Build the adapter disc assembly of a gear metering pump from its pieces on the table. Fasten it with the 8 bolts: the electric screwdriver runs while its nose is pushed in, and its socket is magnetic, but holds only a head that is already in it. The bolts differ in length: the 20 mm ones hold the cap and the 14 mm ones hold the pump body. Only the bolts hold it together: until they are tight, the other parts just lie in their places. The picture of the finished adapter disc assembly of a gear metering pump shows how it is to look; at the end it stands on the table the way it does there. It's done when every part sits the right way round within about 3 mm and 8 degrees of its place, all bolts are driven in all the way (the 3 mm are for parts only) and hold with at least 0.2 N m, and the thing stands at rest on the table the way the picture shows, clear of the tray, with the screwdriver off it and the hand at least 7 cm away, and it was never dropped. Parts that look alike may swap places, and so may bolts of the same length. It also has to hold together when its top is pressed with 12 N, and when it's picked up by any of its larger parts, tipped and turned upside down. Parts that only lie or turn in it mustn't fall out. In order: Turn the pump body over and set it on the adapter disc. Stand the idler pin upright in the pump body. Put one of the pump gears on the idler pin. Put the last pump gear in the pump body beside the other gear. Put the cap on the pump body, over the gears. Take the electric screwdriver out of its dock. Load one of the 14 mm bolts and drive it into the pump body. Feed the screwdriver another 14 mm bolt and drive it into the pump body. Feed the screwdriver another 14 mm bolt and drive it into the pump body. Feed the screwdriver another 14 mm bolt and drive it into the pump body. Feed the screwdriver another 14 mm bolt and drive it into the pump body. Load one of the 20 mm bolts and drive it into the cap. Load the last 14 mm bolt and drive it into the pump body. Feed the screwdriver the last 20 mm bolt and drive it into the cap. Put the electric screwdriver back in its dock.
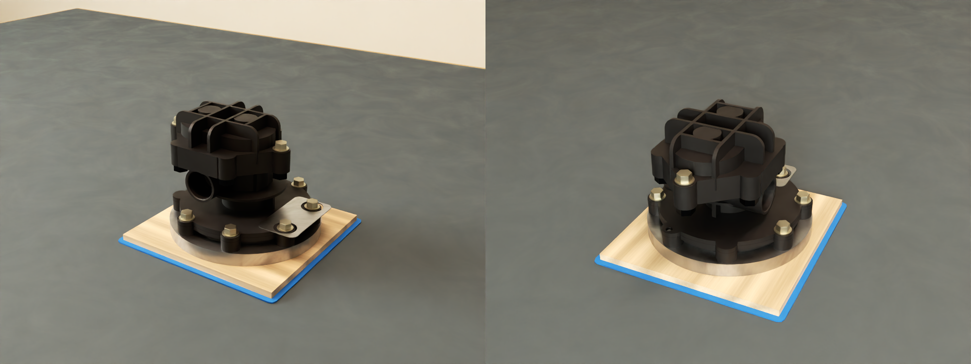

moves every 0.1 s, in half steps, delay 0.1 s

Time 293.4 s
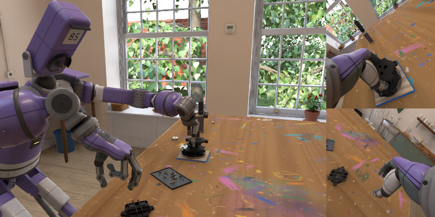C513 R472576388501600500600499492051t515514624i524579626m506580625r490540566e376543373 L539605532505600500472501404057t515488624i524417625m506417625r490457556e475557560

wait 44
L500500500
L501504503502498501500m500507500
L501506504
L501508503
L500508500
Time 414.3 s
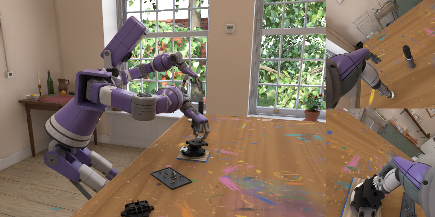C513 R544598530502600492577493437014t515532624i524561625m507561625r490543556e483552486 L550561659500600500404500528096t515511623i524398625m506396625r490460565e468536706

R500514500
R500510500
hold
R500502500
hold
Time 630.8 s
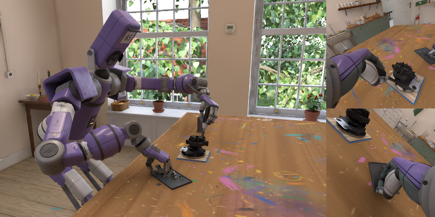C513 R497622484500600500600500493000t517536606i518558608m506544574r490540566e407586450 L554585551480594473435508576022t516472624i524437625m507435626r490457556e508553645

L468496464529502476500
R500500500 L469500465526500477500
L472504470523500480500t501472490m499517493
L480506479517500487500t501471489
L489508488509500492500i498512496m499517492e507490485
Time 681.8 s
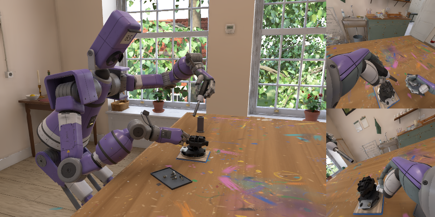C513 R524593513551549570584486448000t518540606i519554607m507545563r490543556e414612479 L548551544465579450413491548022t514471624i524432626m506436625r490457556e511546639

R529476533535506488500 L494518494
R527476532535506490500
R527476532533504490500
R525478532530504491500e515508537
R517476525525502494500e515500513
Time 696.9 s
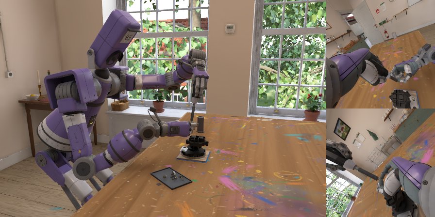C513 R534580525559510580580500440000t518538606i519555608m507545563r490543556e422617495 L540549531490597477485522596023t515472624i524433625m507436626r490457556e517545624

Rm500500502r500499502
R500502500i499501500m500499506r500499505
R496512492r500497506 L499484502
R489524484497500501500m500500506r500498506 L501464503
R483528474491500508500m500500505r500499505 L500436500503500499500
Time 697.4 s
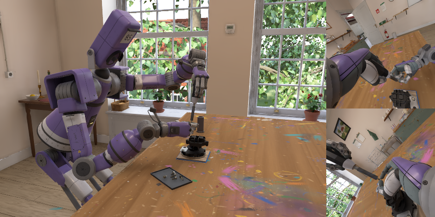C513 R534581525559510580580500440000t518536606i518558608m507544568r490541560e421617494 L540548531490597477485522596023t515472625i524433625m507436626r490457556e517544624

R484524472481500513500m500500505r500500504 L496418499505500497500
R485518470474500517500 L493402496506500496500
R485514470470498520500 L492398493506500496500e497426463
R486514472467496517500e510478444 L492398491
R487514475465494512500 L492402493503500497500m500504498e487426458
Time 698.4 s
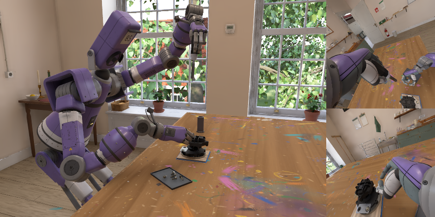C513 R526593510548558566586485451000t518536606i518558608m507544574r490540566e419607471 L537499529496599485486515598022t515472625i524433625m507436625r490457556e511508602

R489508482468480496500 L468472469521498480500
R490508484470478496500 L463492460527498475500
R492508485472478497500 L464498463529498476500
R494510485473476498500 L463504465529498476500t501481494
R494508485472474497500 L463510465526500477500e473478468
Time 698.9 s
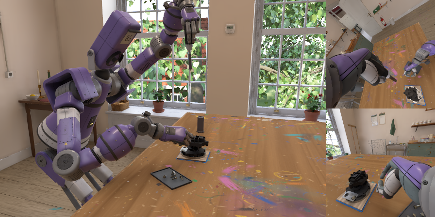C513 R523596505539575554592471474000t518536606i518558608m507544574r490540566e418598460 L530491522513599505486497599022t515472624i524433625m507436625r490457556e500495588

R494508487473474498500 L471538474518500483500
R494508487473474498500 L483572486511500491500
R494510487475474498500 L497596495505500497500
R494508487475474498500 L497600495503500499500e545554536
R492510487475472500500 L496600494
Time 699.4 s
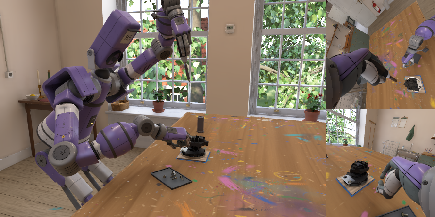C513 R521599501529586542594466505000t518536606i518558608m507544574r490540566e418588453 L524505517526594521484483597022t514471624i524433625m507436625r490457556e504499588

R492510487477472501500 L496600494503500499500
R494510485478472503500 L499600496
R494510487478470503500 L499600497503500499500e525548521
R494508487478468503500 L498600499503500499500
R494510485478468503500 L494600498503500499500
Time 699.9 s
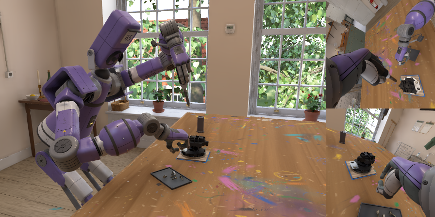C513 R519602497518594528589472537000t518536606i518558608m507544574r490540566e421582449 L523532516528593523483482597022t514471624i524433625m507436625r490457556e513514595

R495510484480468504500 L497602497503500499500t502481494
R492512485482468505500 L497598497503500499500e514544509
R490510484482468505500 L497596497503500499500
R490510484484468505500 L494598498503500499500
R491512482485466506500 L496594499503500499500
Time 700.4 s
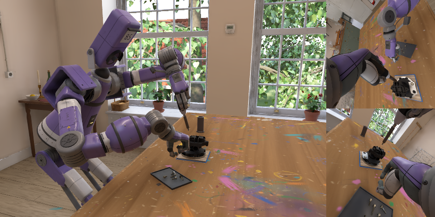C513 R516605492509599514574484566000t518536606i518558608m507544574r490540566e427578449 L523560515530592525483479596022t514471624i524433625m507436625r490457556e517527598

R491510482488466504500 L499584497503500499500e506536502
R491510482488464504500 L500568500503500499500
R492512480490464505500 L503546505
R492510480493464502500 L503522503
R491514482493464502500 L501508503
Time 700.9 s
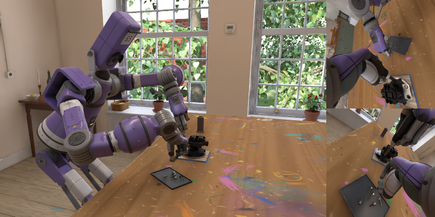C513 R514608487502600504548496588000t518536606i518558608m507544574r490540566e434577450 L522581515531591527483477596022t515471624i524433625m507436625r490457556e519537598

R490514480496464501500
R489514482497464501500 L500498500
R491512482498464499500
R491512482500466500500e519488506
R490510486499470502500
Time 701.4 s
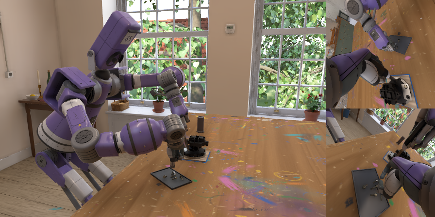C513 R511612482501600500516499599000t518536606i518558608m507544574r490540566e439576452 L523582516531591527483477596022t515471624i524433625m507436625r490457556e519538599

R493506489499478502500
R496506494500488500500
R499502497
hold
hold
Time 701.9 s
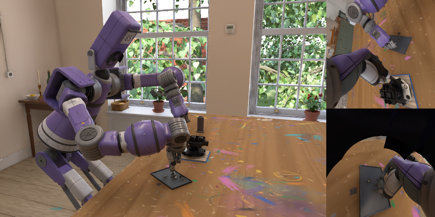C513 R509614479501600501498499600000t518536606i518558608m507544574r490540566e441575453 L523582516531591527483477596022t515471624i524433625m507436625r490457556e519537599

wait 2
Re499480491 Lm500504499
Re499462483
Re498456480
R500500500500500500500e499458483
Re501458485 Lt502482495
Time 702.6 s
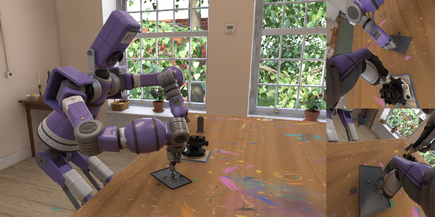C513 R509614479500600501499499600000t518536606i518558608m507544574r490540566e441568450 L523582516531591527483477596022t515471624i524433626m507436625r490457556e519537599

R500500500e502460488
Re503460490
Re504458493 Lt501483495i499514496
Re506458496 Li499513496
Re506460496 Lt501484495
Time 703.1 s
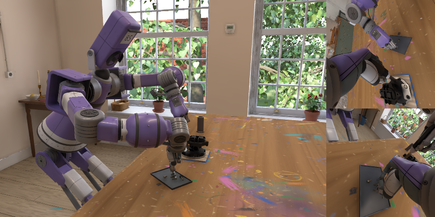C513 R509614479500600500498500600000t518536606i518558608m507544574r490540566e442557447 L523582516531591527483477596022t515471624i524433626m507436625r490457556e519537599

Re505466497
Lt502485496i497512497m499503499
hold
hold
Lm500503499
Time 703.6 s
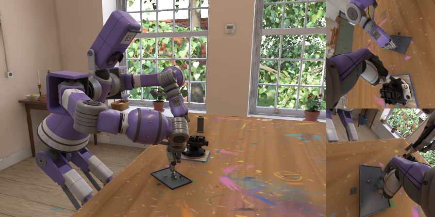C513 R509614479500600500499500600000t518536606i518558608m507544574r490540566e443550446 L523582516531591527483477596022t514471624i524432626m506436625r490457556e519537599

Lt502486496
hold
Lt501486496
hold
hold
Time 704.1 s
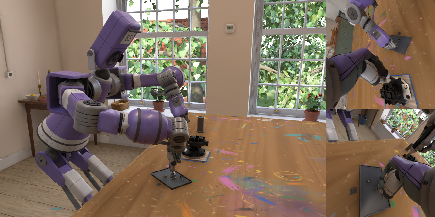C513 R509614479501600500498500600000t518536606i518558608m507544574r490540566e443550446 L523582516531591527483477596022t515471624i524432626m506436625r490457556e519537599

Li499512496
hold
hold
Lt501485496
Lt502484495i498513496m500504498
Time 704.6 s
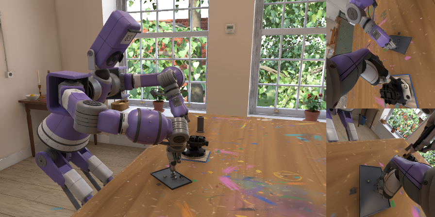C513 R509614479501600500498500600000t518536606i518558608m507544574r490540566e443550446 L523582516531591527483477596022t514471624i525433625m506436625r490457556e519537599

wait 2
Lt502483495
Lt502482495i497514496m500505499
hold
Lt503481494
Lt503482494
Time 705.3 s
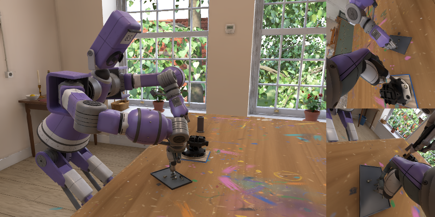C513 R509614479501600500498500600000t518536606i518558608m507544574r490540566e443550446 L523582516531591527483477596022t514471624i524433625m506437625r490457556e519537599

Lt502483495m500504498
Lt502484496i498514496
Lm500503499
Li498513496
Lt501485495
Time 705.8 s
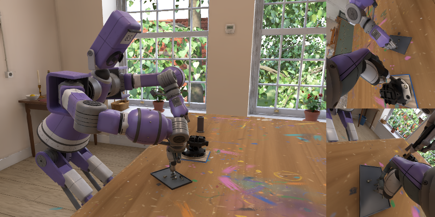C513 R509614479501600500498500600000t518536606i518558608m507544574r490540566e443550446 L523582516531591527483477596022t515471625i525433625m506437625r490457556e519537599

Lt501486496i498512497
Lt501487496i498511497m500502499
hold
Li498512496
Lt501486496m500503499
Lt501484496i498513496m500504499
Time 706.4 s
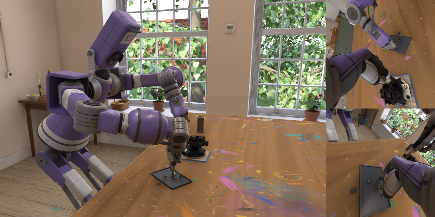C513 R509614479501600500498500600000t518536606i518558608m507544574r490540566e443550446 L523582516531591527483477596022t515471624i524432625m506436625r490457556e519537599

Lt502483495i497514496
Lt502482494m500505498
hold
Lt502483495m500504498
hold
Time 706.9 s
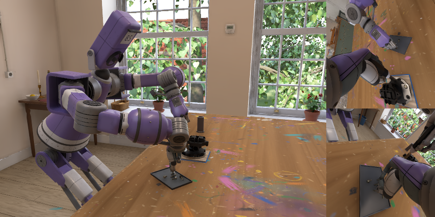C513 R509614479501600500498500600000t518536606i518558608m507544574r490540566e443550446 L523582516531591527483477596021t515471624i524432625m506437625r490457556e519537599

Lt502482494
Lt502481494i498515495m500505498
hold
Lt502480494i498516495
hold
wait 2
